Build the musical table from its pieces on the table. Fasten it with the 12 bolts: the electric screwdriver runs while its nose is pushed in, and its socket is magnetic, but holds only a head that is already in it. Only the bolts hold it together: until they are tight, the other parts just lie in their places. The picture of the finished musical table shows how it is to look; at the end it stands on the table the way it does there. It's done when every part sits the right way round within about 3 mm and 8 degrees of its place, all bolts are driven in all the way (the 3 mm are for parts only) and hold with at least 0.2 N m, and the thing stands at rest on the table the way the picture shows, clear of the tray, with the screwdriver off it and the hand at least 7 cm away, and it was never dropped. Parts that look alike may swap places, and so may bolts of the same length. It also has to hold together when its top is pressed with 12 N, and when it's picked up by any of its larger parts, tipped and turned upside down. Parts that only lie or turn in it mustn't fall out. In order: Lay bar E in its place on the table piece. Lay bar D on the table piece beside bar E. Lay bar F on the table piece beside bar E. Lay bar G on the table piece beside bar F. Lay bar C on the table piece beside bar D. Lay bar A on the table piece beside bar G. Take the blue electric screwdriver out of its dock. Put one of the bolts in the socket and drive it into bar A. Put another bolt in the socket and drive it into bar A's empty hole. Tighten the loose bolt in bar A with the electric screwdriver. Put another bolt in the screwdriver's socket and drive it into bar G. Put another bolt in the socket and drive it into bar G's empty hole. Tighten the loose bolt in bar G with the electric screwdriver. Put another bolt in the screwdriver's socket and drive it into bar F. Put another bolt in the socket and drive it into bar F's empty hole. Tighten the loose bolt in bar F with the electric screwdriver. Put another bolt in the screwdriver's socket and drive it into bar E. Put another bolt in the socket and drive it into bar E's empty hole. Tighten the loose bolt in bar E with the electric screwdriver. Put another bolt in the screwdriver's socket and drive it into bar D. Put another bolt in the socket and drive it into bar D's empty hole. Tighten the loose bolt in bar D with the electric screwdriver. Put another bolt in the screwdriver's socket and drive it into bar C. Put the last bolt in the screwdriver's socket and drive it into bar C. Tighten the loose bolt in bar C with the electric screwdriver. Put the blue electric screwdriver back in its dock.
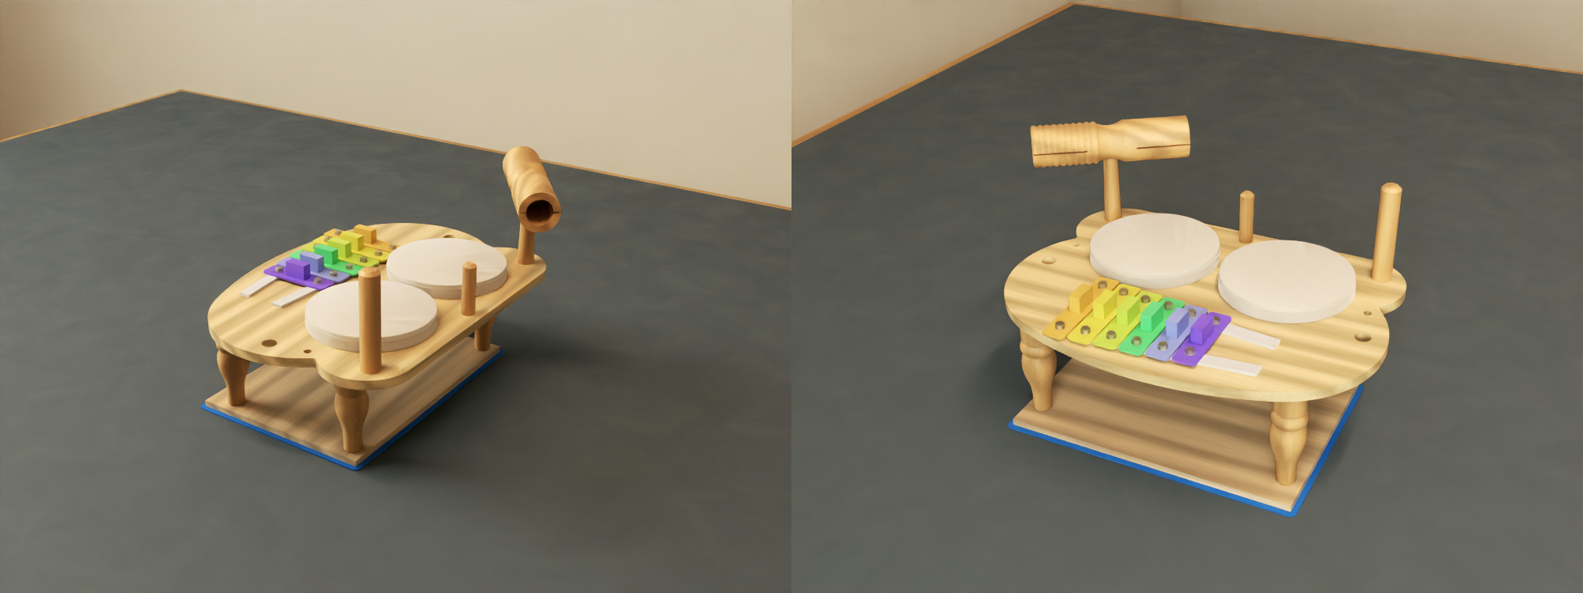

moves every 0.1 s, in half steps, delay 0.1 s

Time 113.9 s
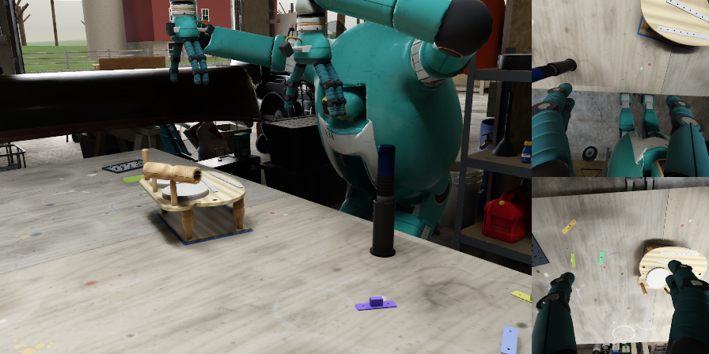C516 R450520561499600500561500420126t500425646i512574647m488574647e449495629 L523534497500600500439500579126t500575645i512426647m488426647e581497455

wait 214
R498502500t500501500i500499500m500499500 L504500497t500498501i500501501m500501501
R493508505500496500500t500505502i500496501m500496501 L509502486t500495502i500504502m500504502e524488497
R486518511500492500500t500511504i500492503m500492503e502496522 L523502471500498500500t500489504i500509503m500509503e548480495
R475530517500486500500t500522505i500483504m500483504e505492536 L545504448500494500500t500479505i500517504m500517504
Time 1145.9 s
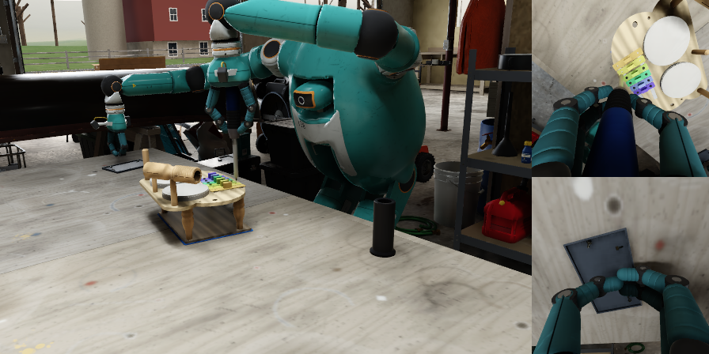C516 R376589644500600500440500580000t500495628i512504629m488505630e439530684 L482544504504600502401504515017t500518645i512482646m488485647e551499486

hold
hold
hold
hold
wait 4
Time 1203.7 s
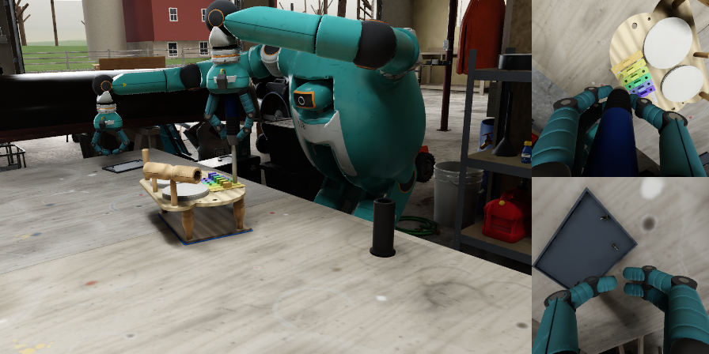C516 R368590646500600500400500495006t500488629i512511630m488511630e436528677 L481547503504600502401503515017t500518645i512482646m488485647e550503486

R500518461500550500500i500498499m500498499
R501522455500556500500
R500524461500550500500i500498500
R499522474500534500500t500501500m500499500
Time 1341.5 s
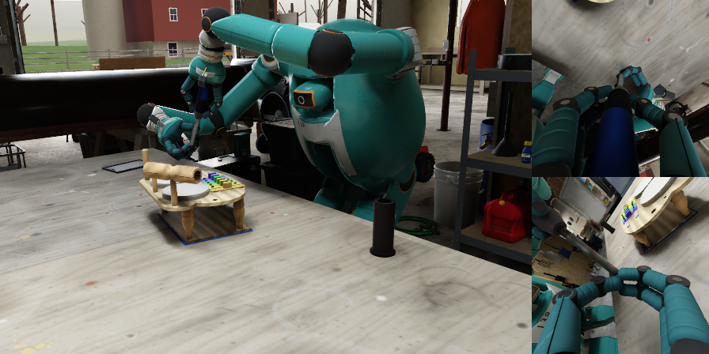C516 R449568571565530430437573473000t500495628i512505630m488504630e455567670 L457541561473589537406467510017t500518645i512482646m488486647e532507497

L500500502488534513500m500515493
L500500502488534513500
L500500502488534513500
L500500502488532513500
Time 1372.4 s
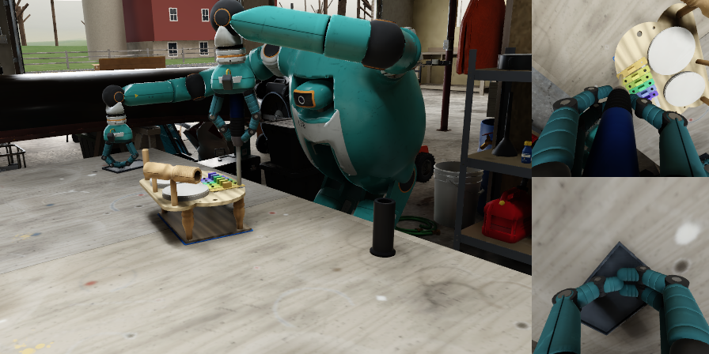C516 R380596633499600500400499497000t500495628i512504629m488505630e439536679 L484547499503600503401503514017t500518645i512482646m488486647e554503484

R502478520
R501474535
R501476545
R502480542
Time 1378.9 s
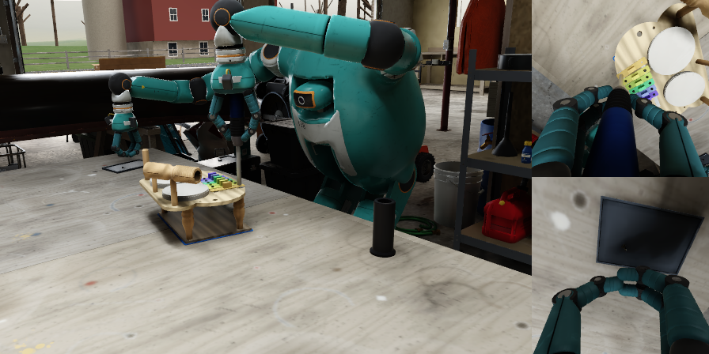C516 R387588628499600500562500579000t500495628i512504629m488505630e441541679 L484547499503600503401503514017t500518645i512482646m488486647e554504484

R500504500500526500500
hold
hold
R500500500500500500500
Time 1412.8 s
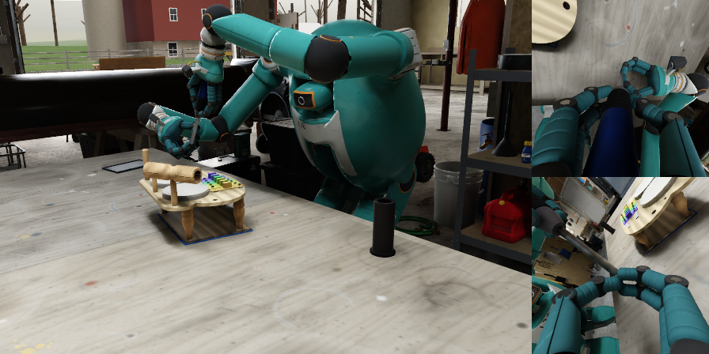C516 R449567571564530429437573473000t500494628i512504630m488504630e459572665 L458540561473590534432457559017t500517645i512482646m488486647e530510498

L505486495502500502500
L507486495
L505490493
L501492496
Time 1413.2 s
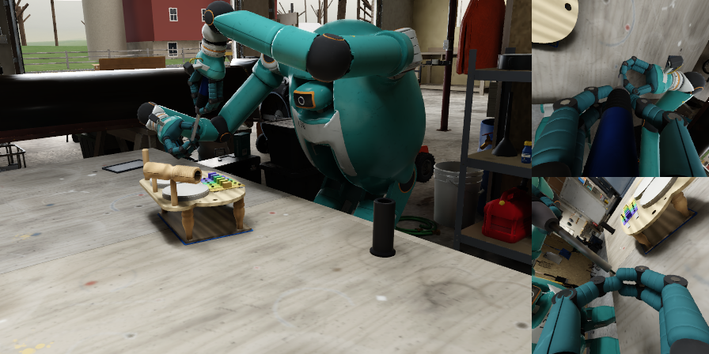C516 R449568571564530430437573474000t500495628i512503629m488504630e459572665 L459538560472589535432456558017t500517645i512482646m488486647e532509497

hold
hold
hold
hold
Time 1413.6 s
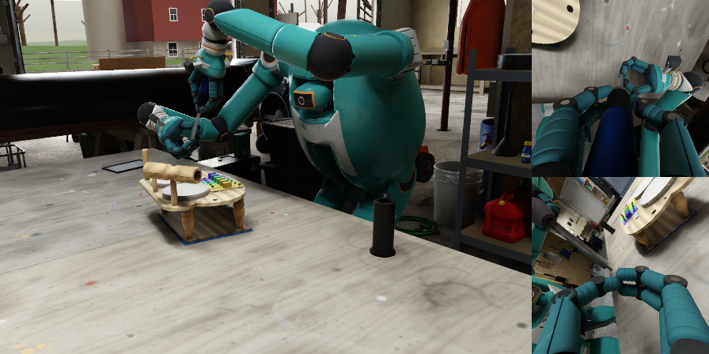C516 R449568571564530430437573474000t500495628i512503629m488504630e459572665 L459537560472589535432456558017t500517645i512482646m488486647e532509497

hold
hold
hold
hold
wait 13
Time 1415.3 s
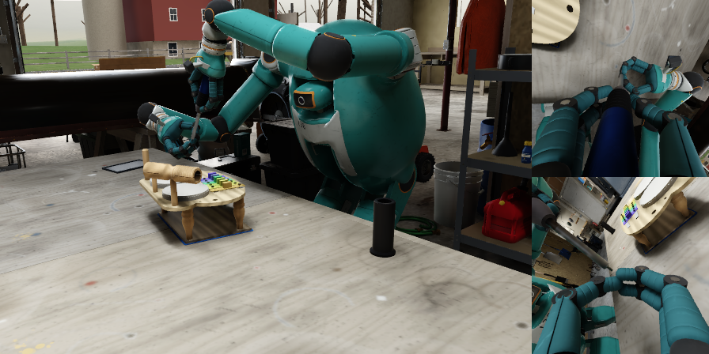C516 R449568571564530430437573474000t500495628i512503629m488504630e459572665 L459537560472589535432456558017t500517645i512482646m488486647e532509497

hold
hold
hold
hold
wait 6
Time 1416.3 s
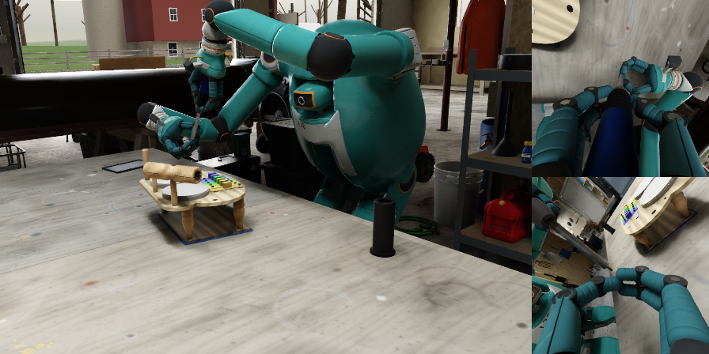C516 R449568571564530430437573474000t500495628i512503629m488504630e459572665 L459537560472589535432456558017t500517645i512482646m488486647e532509497

hold
hold
hold
hold
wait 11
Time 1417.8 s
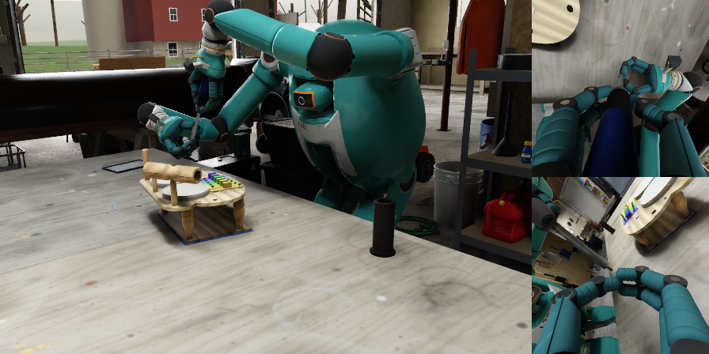C516 R449568571564530430437573474000t500495628i512503629m488504630e459572665 L459537560472589535432456558017t500517645i512482646m488486647e532509497

hold
hold
hold
hold
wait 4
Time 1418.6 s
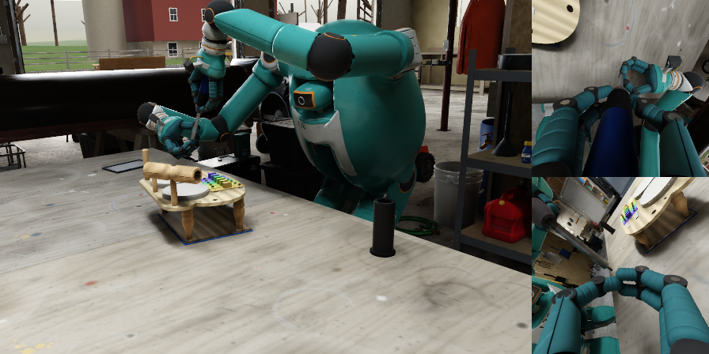C516 R449568571564530430437573474000t500495628i512503629m488504630e459572665 L459537560472589535432456558017t500517645i512482646m488486647e532509497

hold
hold
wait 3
L502496491500498498500
L504494481499496496500
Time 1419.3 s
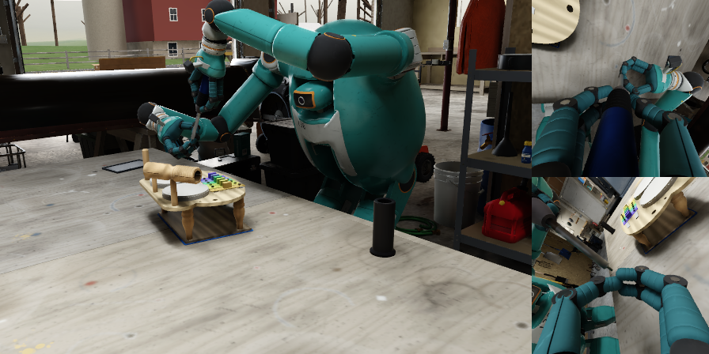C516 R449568571564530430437573474000t500495628i512503629m488504630e459572665 L459537560472589535432456558017t500518645i512482646m488486647e532509497

L506494460496490491500
R498500502 L508494439493486487500
R490496512 L512496424493484485500
R483494520503500504500 L515500420493482483500
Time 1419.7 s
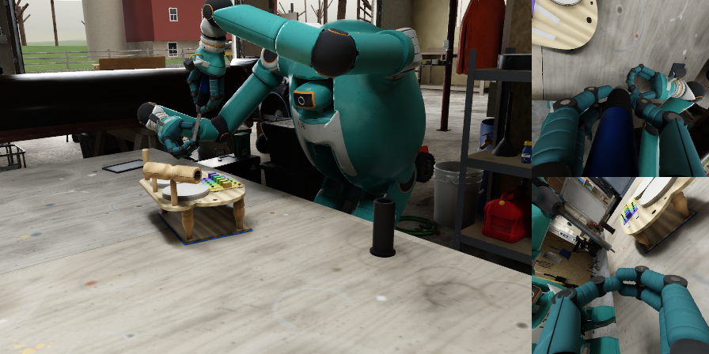C516 R449568571564530430437573474000t500495628i512503629m488504630e459572666 L460536549477592530424463554017t500518645i512482646m488486647e535506494

R485492519512500510500 L515502420493482483500
R491488516520500517500 L515502422493482483500
R500490508527500525500 L517502423491482484500
R507496503532500530500 L517502423491482485500
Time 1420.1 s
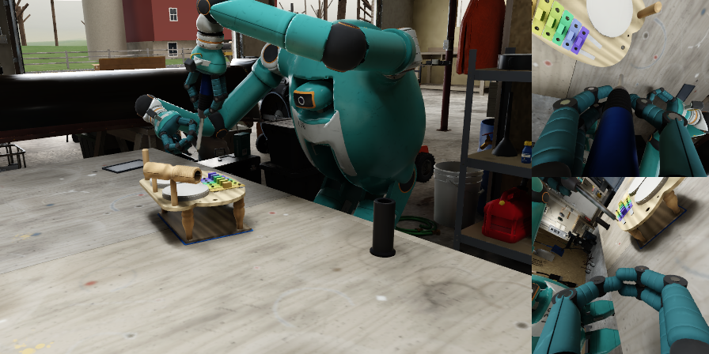C516 R446566575561543433430569481000t500495628i512503629m488504630e453566669 L464537531485596523413476544017t500518645i512482646m488486647e539503492

R509496502535500534500 L518502425491480485500
R510496500535500534500 L518502425489480486500
R512496500535498532500 L518500427489482486500
R510498500535498532500 L520502425489482486500
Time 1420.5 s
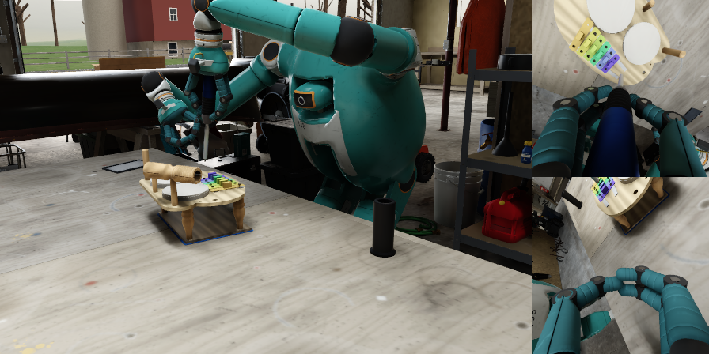C516 R448566576546572449415553498000t500495628i512503629m488504630e445555667 L468538515493599514406489532017t500518645i512482646m488486647e542501490

R510498498537500533500 L518504425487480488500
R512496498537500533500e462432463 L515506430487482488500e508480498
R514496497535500534500e460418463 L511512441490484490500e504476501
R512498500535500532500e465416456 L506514458493488493500
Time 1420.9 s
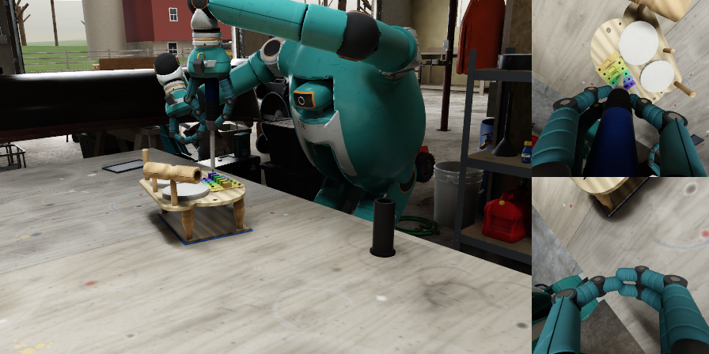C516 R450566576522594475404525510000t500495628i512503629m488504630e437541659 L472540497502600505402501518017t500518645i512482646m488486647e543497490

R512498500532500530500e473422448 L504518479495494495500
R510496498530500529500e481430447 L501516494
R508498500523500522500e489450455 L500510500498498500500
R504500501515500513500 L500504500
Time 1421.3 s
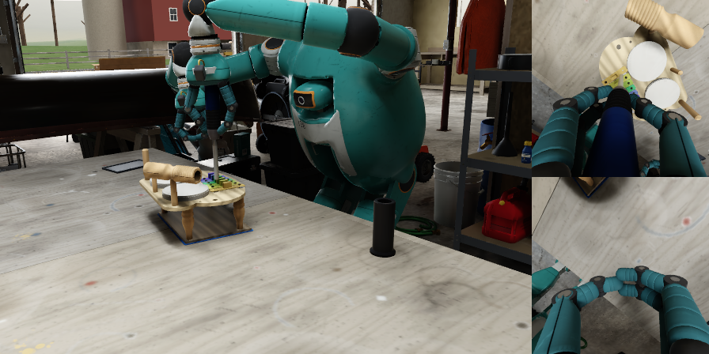C516 R451565576504600495401504513000t500495628i512503629m488504630e432526648 L472543494504600503401504515017t500518645i512482646m488486647e543498490

hold
hold
hold
hold
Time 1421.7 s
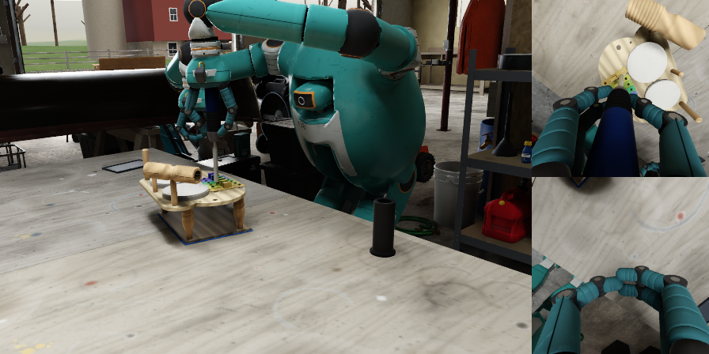C516 R452565576500600500401500513000t500495628i512503629m488504630e432526646 L472543494504600502401503514017t500518645i512482646m488486647e543498490

hold
hold
hold
hold
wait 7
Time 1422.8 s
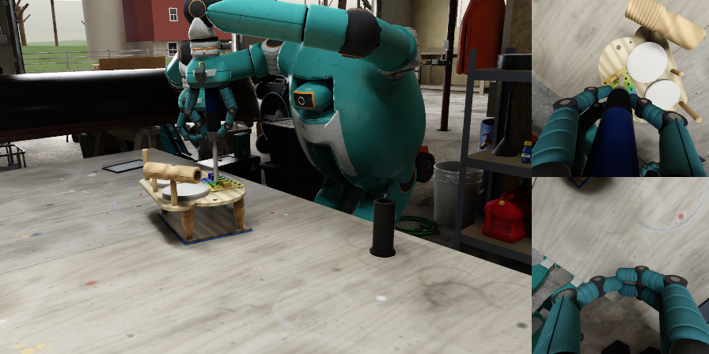C516 R452565576500600500401500513000t500495628i512503629m488504630e432526646 L472543494504600502401503514017t500518645i512482646m488486647e543498490

hold
hold
hold
hold
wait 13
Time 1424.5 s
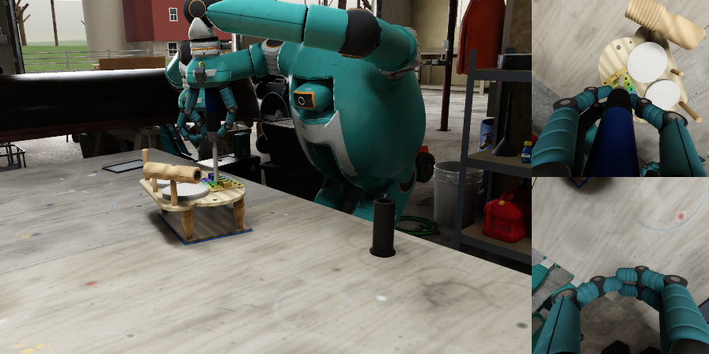C516 R452565576500600500401500513000t500495628i512503629m488504630e432526646 L472543494504600502401503514017t500518645i512482646m488486647e543498490

hold
hold
hold
hold
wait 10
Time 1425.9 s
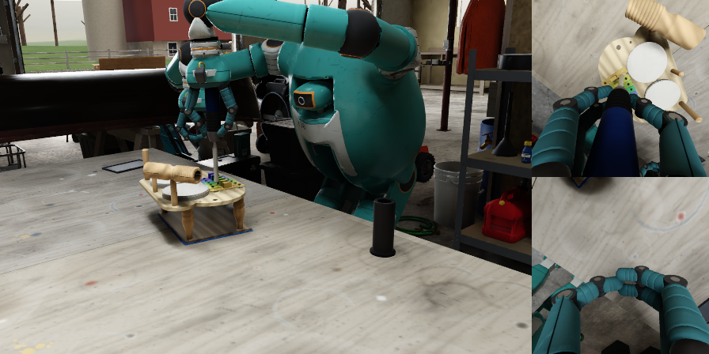C516 R452565576500600500401500513000t500495628i512503629m488504630e432526646 L472543494504600502401503514017t500518645i512482646m488486647e543498490

hold
hold
hold
hold
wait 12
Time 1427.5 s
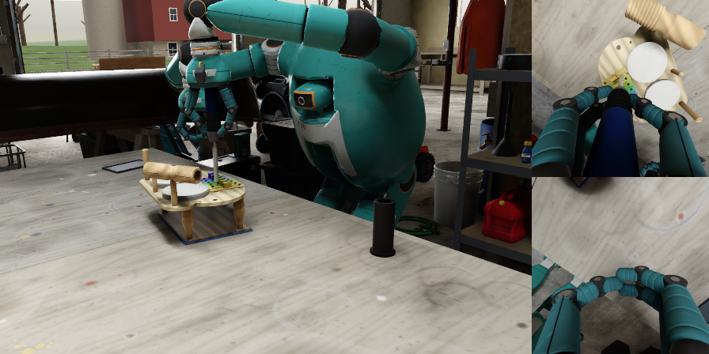C516 R452565576500600500401500513000t500495628i512503629m488504630e432526646 L472543494504600502401503514017t500518645i512482646m488486647e543498490

hold
hold
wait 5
Lm500513495
hold
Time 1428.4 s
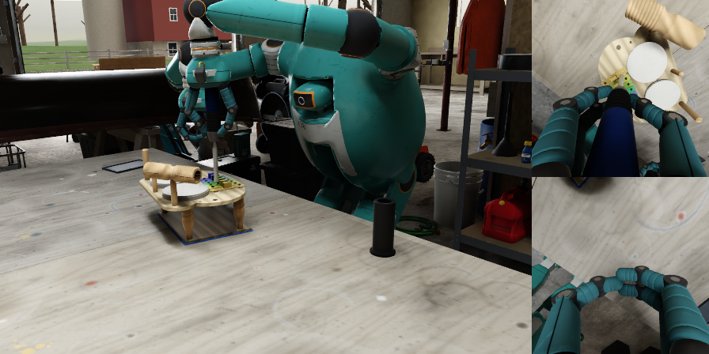C516 R452565576500600500401500513000t500495628i512503629m488504630e432526646 L472543494504600502401503514017t500517645i512482646m488486647e543498490

hold
hold
hold
hold
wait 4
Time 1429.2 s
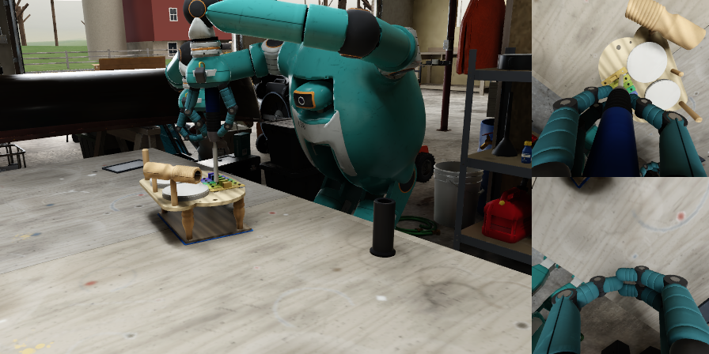C516 R452565576500600500401500513000t500495628i512503629m488504630e432526646 L472543494504600502401503514017t500517645i512482646m488486647e543498490

hold
hold
hold
hold
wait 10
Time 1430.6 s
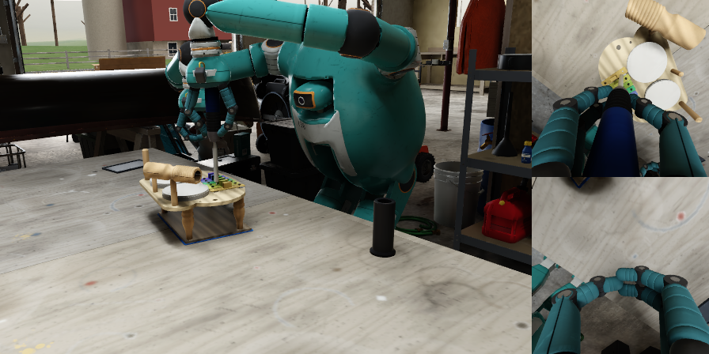C516 R452565576500600500401500513000t500495628i512503629m488504630e432526646 L472543494504600502401503514017t500518645i512482646m488486647e543498490

Li500528486
hold
hold
hold
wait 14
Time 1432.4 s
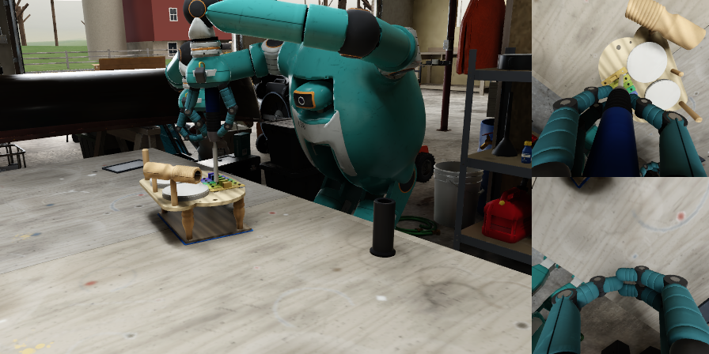C516 R452565576500600500401500513000t500495628i512503629m488504630e432526646 L472543494504600502401503514017t500518645i512482646m488486647e543498490

hold
hold
hold
hold
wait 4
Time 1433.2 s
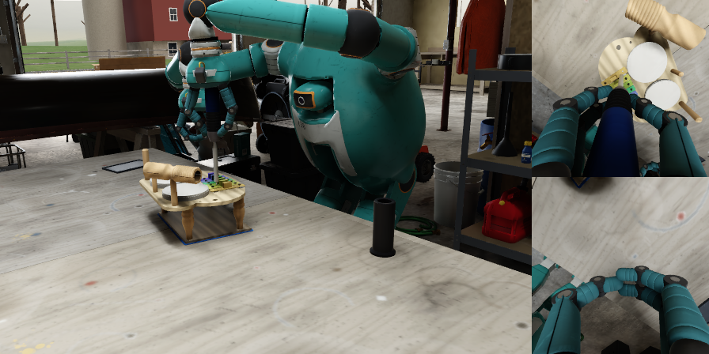C516 R452565576500600500401500513000t500495628i512503629m488504630e432526646 L472543494504600502401503514017t500518645i512482646m488486647e543498490

hold
hold
hold
hold
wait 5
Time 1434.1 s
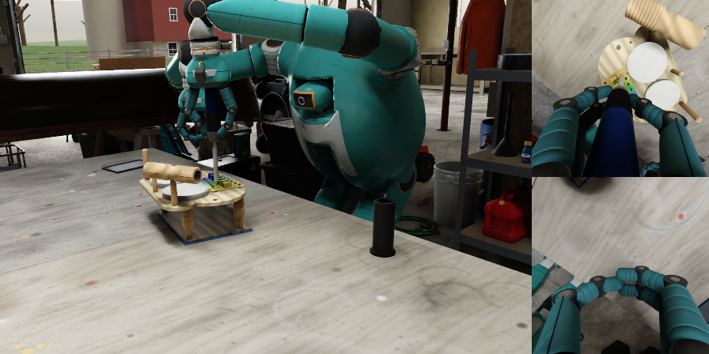C516 R452565576500600500401500513000t500495628i512503629m488504630e432526646 L472543494504600502401503514017t500518645i512482646m488486647e543498490

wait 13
L500500500
L497500495
L496502489
L498502490
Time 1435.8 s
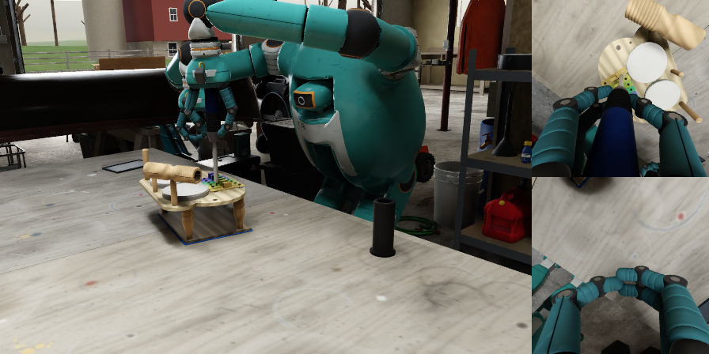C516 R452565576500600500401500513000t500495628i512503629m488504630e432526646 L471544493504600502401503514017t500518645i512482646m488486647e543498490

L499502496
L500502498
hold
L500502500
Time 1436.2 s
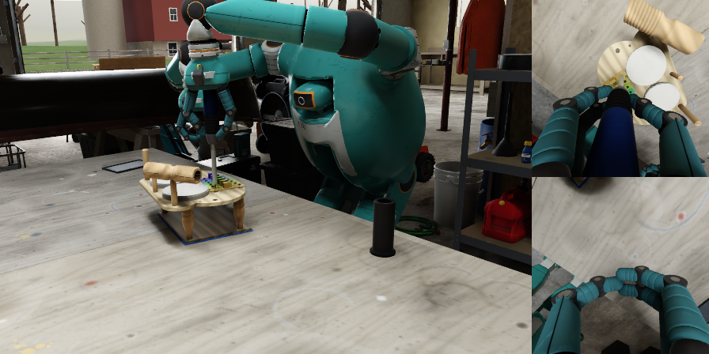C516 R452565576500600500401500513000t500495628i512503629m488504630e432526646 L471545492504600502401503514017t500518645i512482646m488486647e543499490

L502502502
L502502502
L502500502
L498500502
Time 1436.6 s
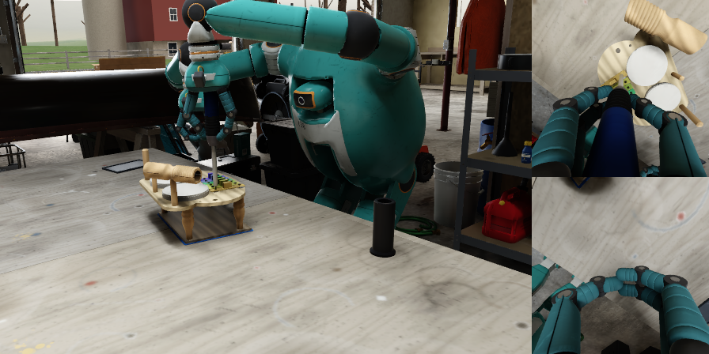C516 R452565576500600500401500513000t500495628i512503629m488504630e432526646 L472545492504600502401503514017t500518645i512482646m488486647e543499490

L496502503
L496502501
hold
L499502496
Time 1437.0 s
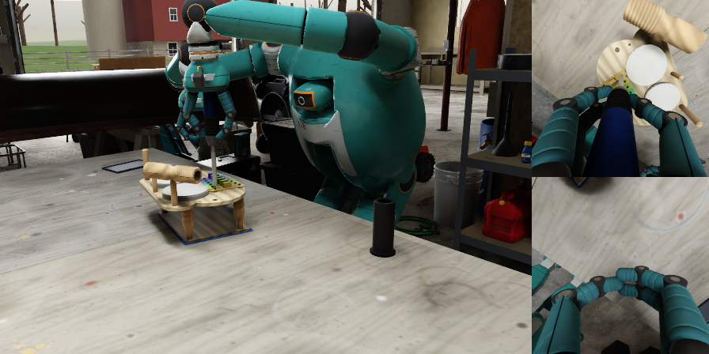C516 R452565576500600500401500513000t500495628i512503629m488504630e432526646 L471545493504600502401503514017t500517645i512482646m488486647e543499490

L501502496
L504502497
L504498499
L502500502
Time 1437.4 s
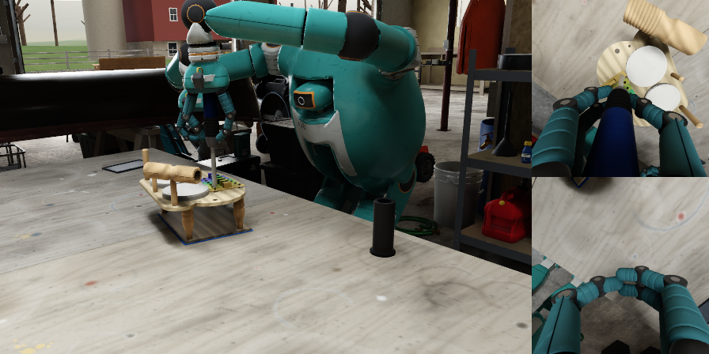C516 R452565576500600500401500513000t500495628i512503629m488504630e432526646 L471546492503600502401503514017t500518645i512482646m488486647e543499490

L503500504
L499500504
L496502503
L497502505
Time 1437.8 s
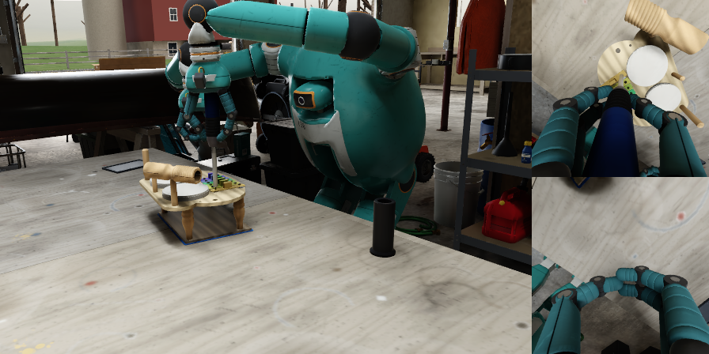C516 R452565576500600500401500513000t500495628i512503629m488504630e432526646 L471546493503600502401503514017t500518645i512482646m488486647e543499490

L499498504
hold
L498498502
L498502500
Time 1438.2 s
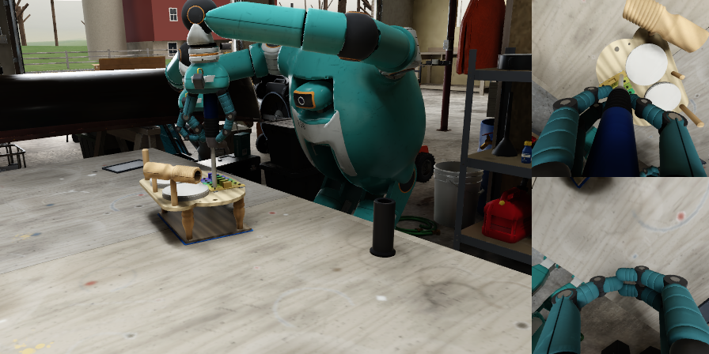C516 R452565576500600500401500513000t500495628i512503629m488504630e432526646 L471546493503600502401503514017t500518645i512482646m488486647e543499490

L498502498
L499502496
L501504496
L504502497
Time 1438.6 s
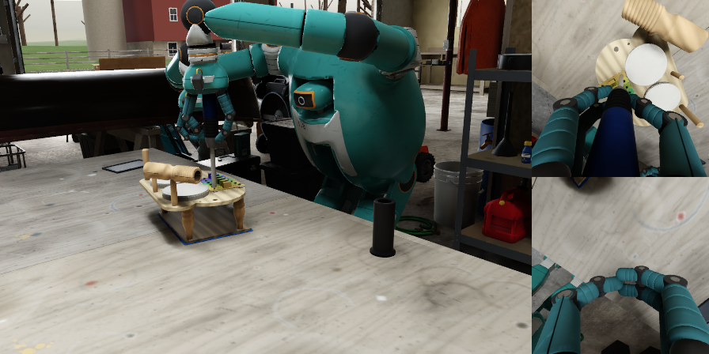C516 R452565576500600500401500513000t500495628i512503629m488504630e432526646 L471546493504600502401503514017t500517645i512482646m488486647e542500490

L504502499
L502502502
L503502504
L501502504
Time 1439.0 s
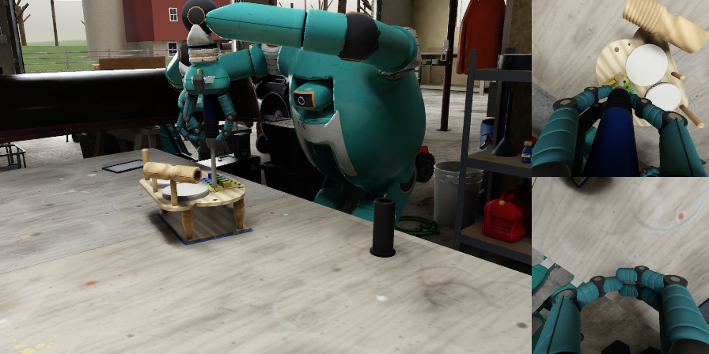C516 R452565576500600500401500513000t500495628i512503629m488504630e432526646 L471546493503600502401503514017t500518645i512482646m488486647e543500490

L498500502
L496500501
L496502499
L498500498
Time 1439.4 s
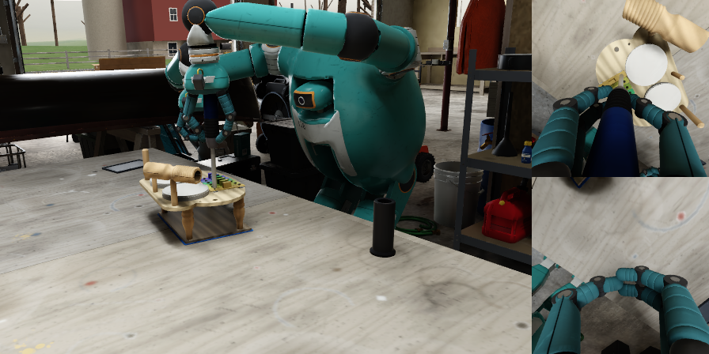C516 R452565576500600500401500513000t500495628i512503629m488504630e432526646 L471547493504600502401503514017t500517645i512482646m488486647e542500490

L501500496
L502500498
L502500502
hold
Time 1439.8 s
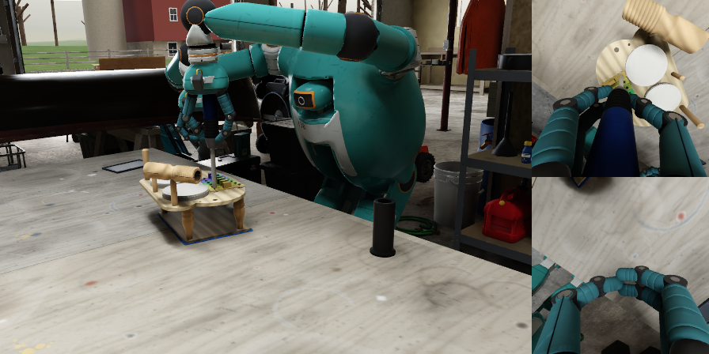C516 R452565576500600500401500513000t500495628i512503629m488504630e432526646 L471546493504600502401503514017t500518645i512482646m488486647e543500490

hold
hold
hold
Le496520501
hold
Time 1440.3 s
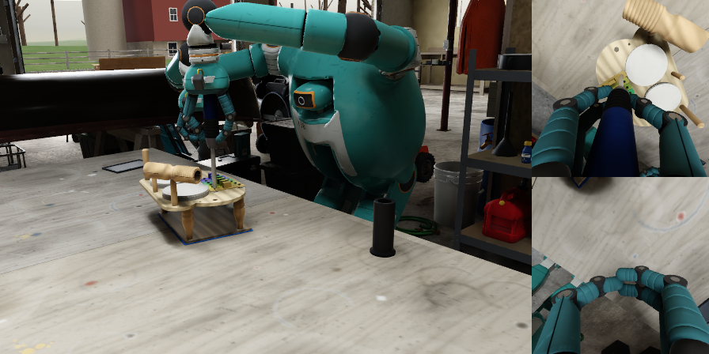C516 R452565576500600500401500513000t500495628i512503629m488504630e432526646 L471546493503600502401503514017t500518645i512482646m488486647e543501490

hold
hold
hold
hold
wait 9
